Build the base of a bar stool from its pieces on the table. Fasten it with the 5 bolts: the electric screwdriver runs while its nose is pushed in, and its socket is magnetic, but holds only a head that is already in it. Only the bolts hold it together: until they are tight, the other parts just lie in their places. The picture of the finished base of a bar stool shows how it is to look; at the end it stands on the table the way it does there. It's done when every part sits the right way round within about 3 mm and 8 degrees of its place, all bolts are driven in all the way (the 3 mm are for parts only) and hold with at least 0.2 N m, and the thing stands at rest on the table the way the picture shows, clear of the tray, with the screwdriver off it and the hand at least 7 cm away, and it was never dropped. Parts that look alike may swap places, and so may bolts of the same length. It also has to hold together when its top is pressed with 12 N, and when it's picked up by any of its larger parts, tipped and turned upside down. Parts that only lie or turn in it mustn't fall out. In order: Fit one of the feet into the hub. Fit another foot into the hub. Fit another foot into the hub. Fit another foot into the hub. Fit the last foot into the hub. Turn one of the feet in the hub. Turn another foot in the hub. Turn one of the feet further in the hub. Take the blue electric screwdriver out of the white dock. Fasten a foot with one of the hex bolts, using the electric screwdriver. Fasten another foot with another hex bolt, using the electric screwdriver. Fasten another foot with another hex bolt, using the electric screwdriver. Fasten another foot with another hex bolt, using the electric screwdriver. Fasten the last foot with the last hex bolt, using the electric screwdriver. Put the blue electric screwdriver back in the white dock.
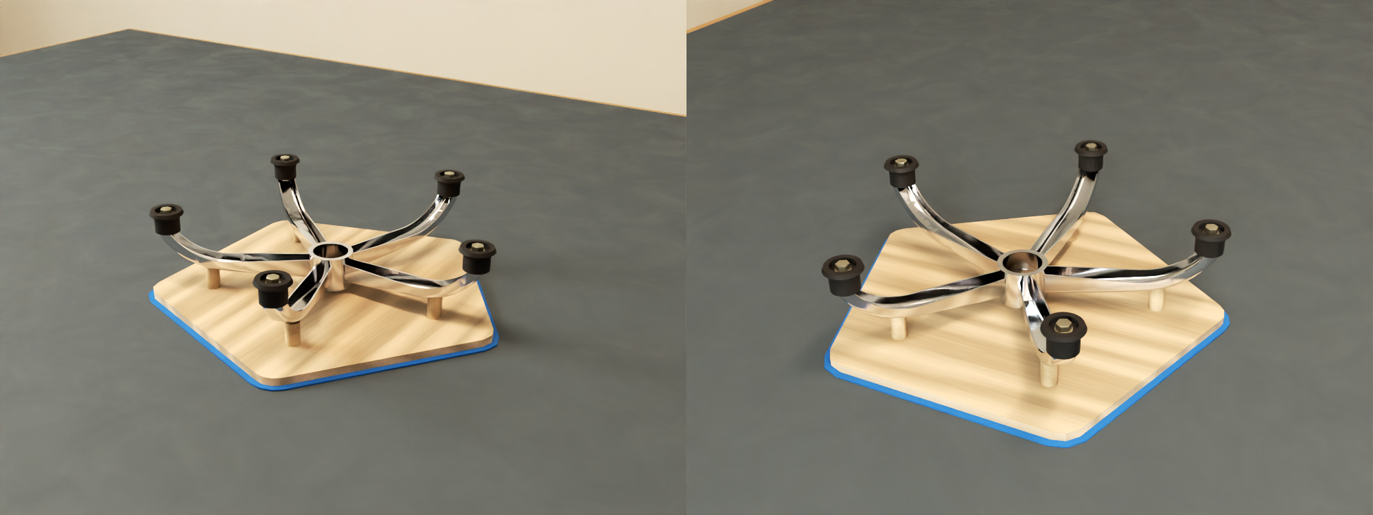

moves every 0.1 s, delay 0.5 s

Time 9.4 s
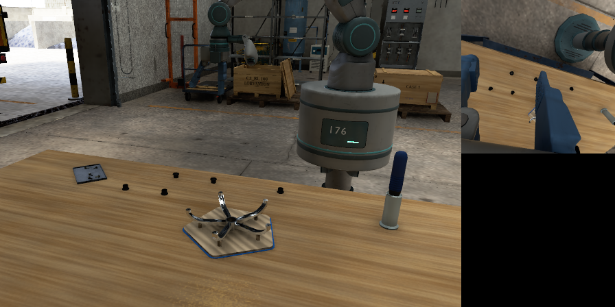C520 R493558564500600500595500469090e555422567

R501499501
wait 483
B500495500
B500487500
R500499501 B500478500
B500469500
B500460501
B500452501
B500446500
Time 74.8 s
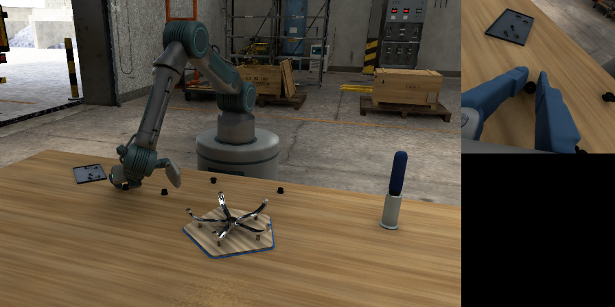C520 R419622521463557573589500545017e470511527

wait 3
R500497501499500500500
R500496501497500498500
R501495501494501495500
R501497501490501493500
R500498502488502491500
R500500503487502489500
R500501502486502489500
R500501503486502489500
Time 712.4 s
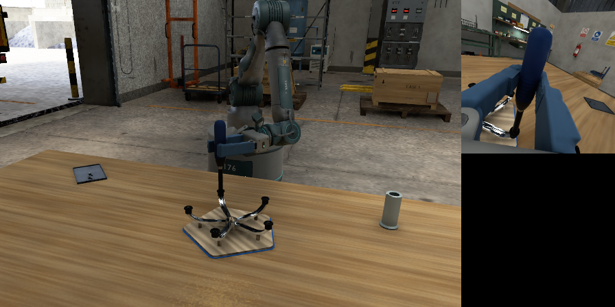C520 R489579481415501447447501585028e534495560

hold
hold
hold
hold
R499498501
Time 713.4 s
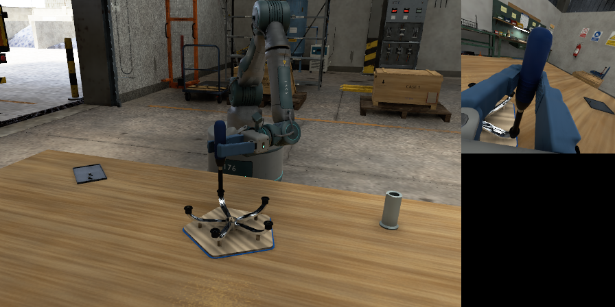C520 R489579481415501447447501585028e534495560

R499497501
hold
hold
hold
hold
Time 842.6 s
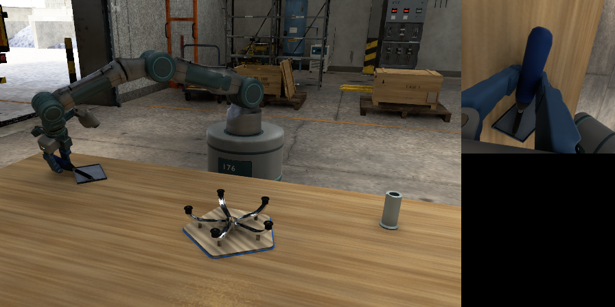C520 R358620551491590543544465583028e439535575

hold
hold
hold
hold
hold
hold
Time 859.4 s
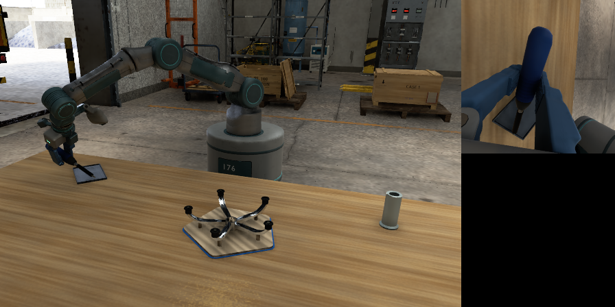C520 R361612550478584549550467580028e445524574

R546480475498491509500
R547478475498491509500
R547479475498492509500
R546481474498492509500
R544483475498492510500
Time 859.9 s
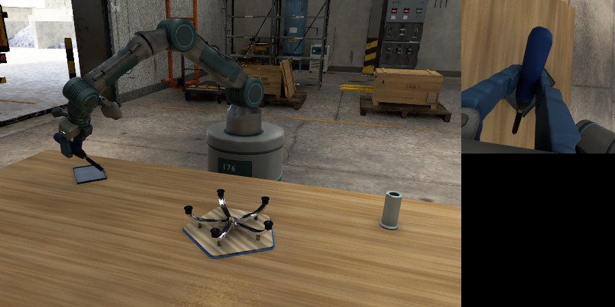C520 R373602542463582544545475585028e459507573

R544484478498492510500
R545484478498491509500
R546484477498491509500
R546485477498492509500
R546486476498492509500
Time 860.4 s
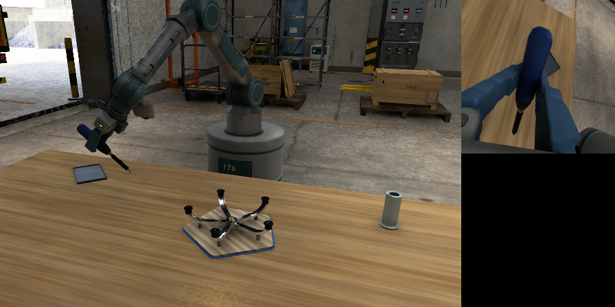C520 R400592526440573532533486593028e483491573

R547484476498492510500
R548484476498492510500
R547486477498492510500
R546488478498491509500
R548490479499491509500
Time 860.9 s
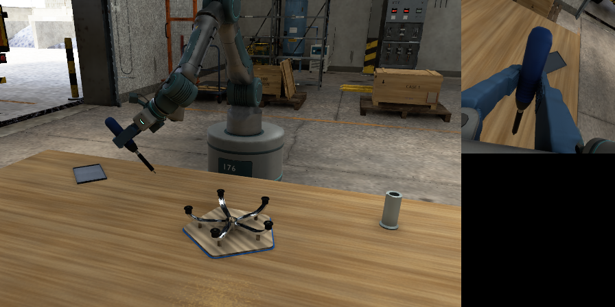C520 R422585514425563519520494598028e497486573

R550491480499492510500
R550491479498492510500
R548491479498491510500
R547491481498491509500
R547491483498492509500
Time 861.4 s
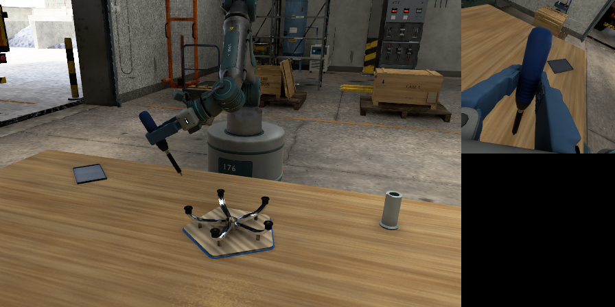C520 R450577500412547503503501600028e515485570

R548490482498492510500
R549491480498491510500
R549494480498491510500
R548495482498492510500
R547497483498492509500
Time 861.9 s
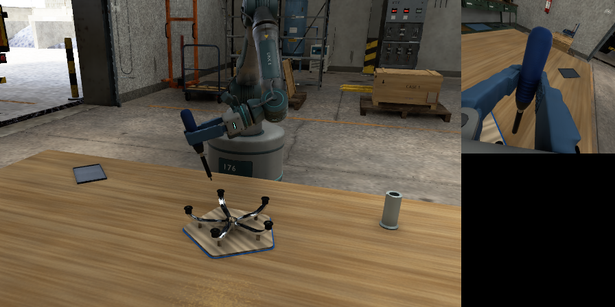C520 R474574489406531489489503599028e527489566

R545499484498492508500
R537503487498493507500
R526507491498495506500
R513506495499497504500
R505504498
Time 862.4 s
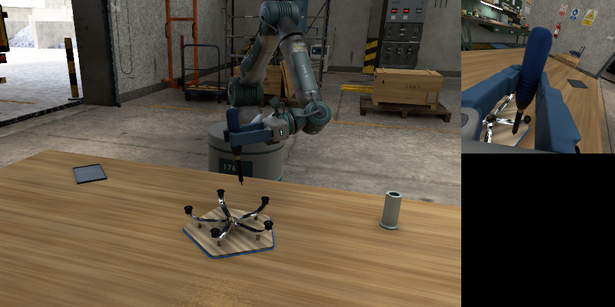C520 R504570477405511472472502596028e544498560

R501501500500499500500
hold
hold
hold
hold
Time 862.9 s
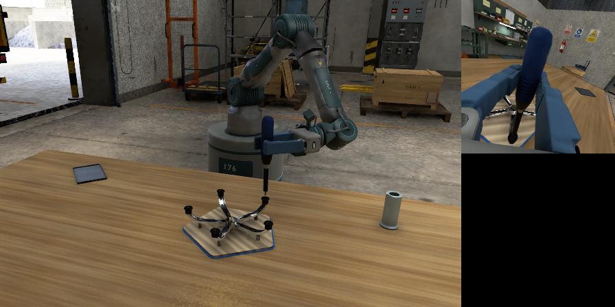C520 R519573472407500463463501593028e552505557

hold
hold
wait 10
R499498502
R498499503
R498500503
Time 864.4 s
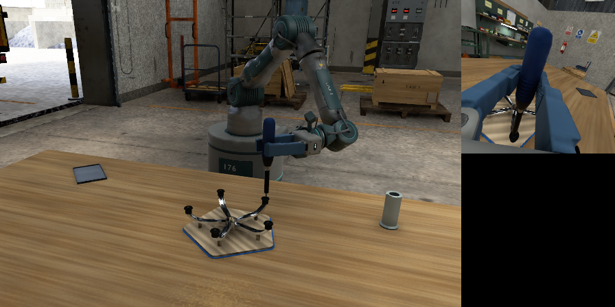C520 R520574471407500463463501593028e552506557

R498501502
R499501501
R499500501
R499499501
R499500501
hold
R499500501
R499500502
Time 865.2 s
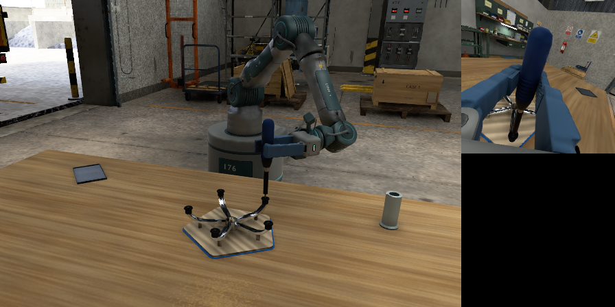C520 R519575472407500463463501593028e552506556

R499501502
R499501501
hold
hold
hold
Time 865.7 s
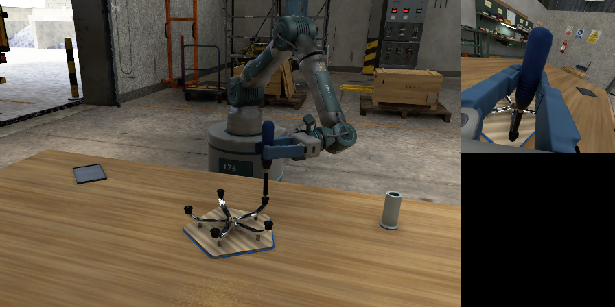C520 R519576471407500463463501593028e552507556

hold
R500499501
R500501501
R500503501
R499504501
R499505501
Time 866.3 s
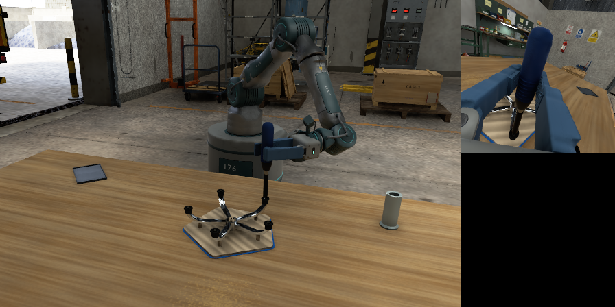C520 R519577472407500463463501593028e552507556

hold
R499503501
R499503501
R499503501
R499504501
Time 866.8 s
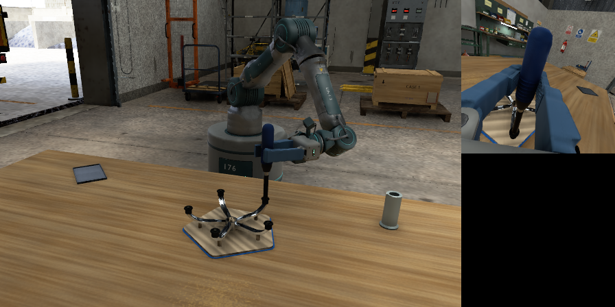C520 R519578472407500462462501593028e553508555

hold
hold
hold
R499504501
hold
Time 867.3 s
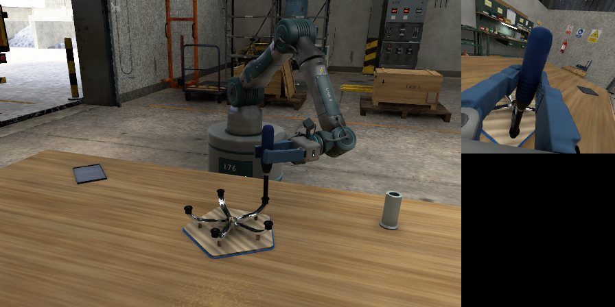C520 R519579472407500463463501593028e553509555

hold
hold
hold
R499504501
hold
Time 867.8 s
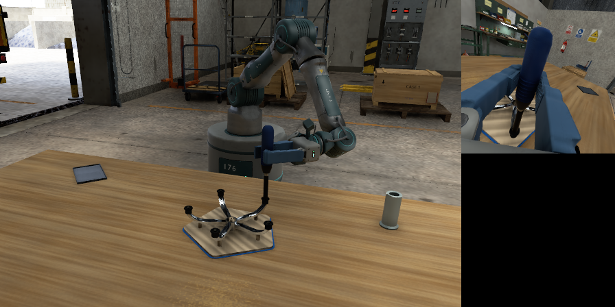C520 R519579472407500462462501593028e553509555

hold
hold
hold
hold
R499504501
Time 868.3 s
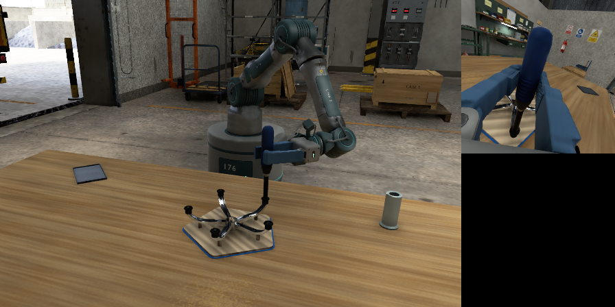C520 R519579472407500462462501593028e553509554

hold
hold
hold
hold
hold
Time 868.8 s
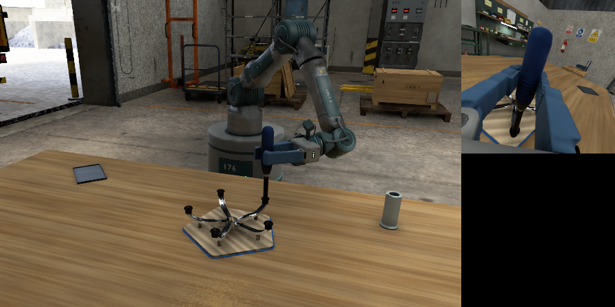C520 R519579472407500462462501593028e553509554

hold
hold
R499502501
R499500501
R499496501
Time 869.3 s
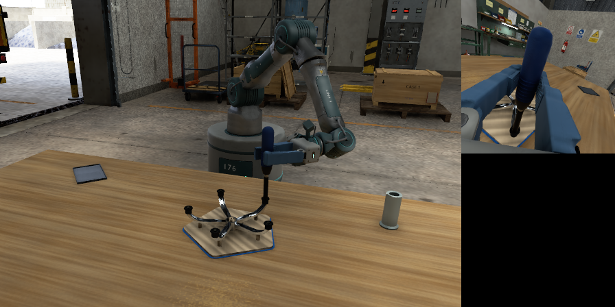C520 R519580472408500462462501592028e553509554

R499493501
R498490502
R498487503
R498487505
R497491507
R497493507
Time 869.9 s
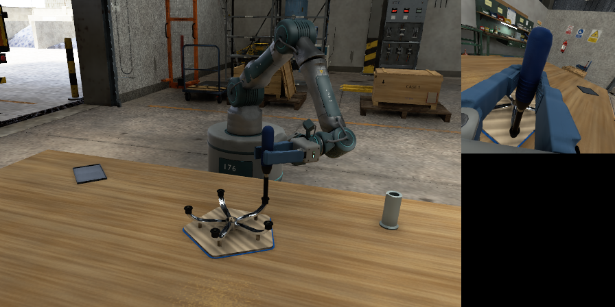C520 R519579471407500462462501593028e553509555

R497495506
R498496504
hold
hold
hold
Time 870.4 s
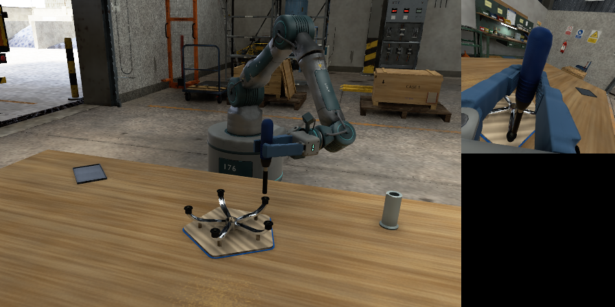C520 R518575473407500462462501593028e552505557

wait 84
R500498502
R504498501500499500500
R510497499500497500500
R520495497499494500500
R529494495499491500500
R538494494500488500500
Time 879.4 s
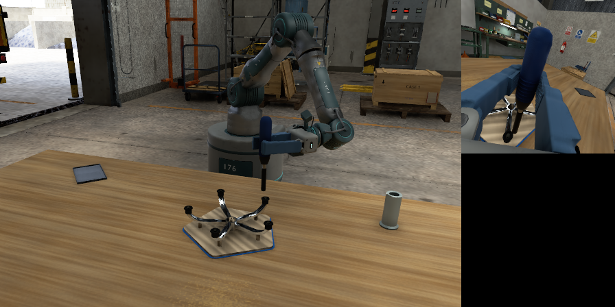C520 R518574474407500463463501593028e551504558

R545493494500486500500
R549492493500485500500
R551492492500485499500
R551491491500485499500
R551490491500484500500
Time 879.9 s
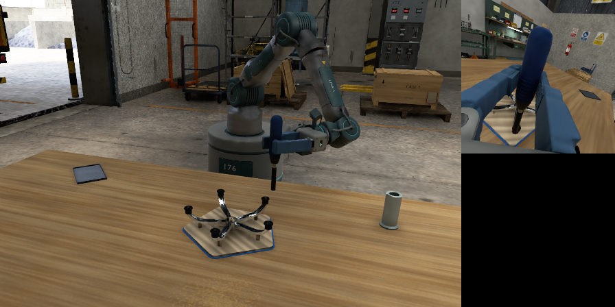C520 R526573473411500455455501589028e554503560

R551491491500484500500
R552493490499484500500
R552494490499485500500
R552494491500485500500
R550492491500484500500
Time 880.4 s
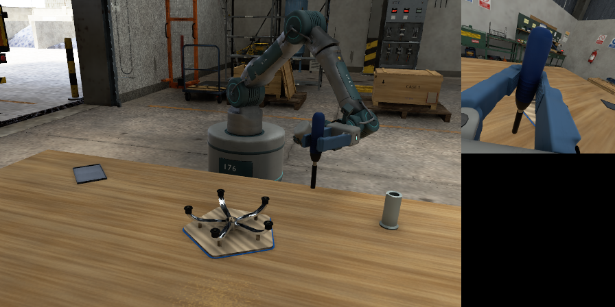C520 R553570468426500433433501574028e563502567

R548490492500484500500
R543494494500487500500
R535498496500489499500
R524501498500492499500
R513500499500495500500
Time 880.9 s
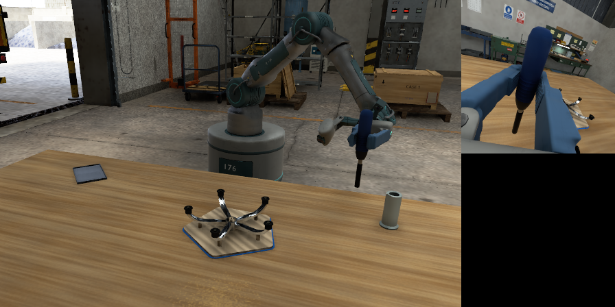C520 R581567462447500415415500553028e570503571

R505499500
hold
hold
R499498501
hold
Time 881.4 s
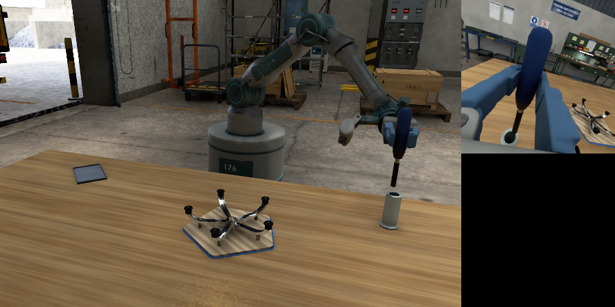C520 R603565459467500406406501533028e573504573

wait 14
R499499502
R498502502
R497504502
R497506501
R498508502
R499510502
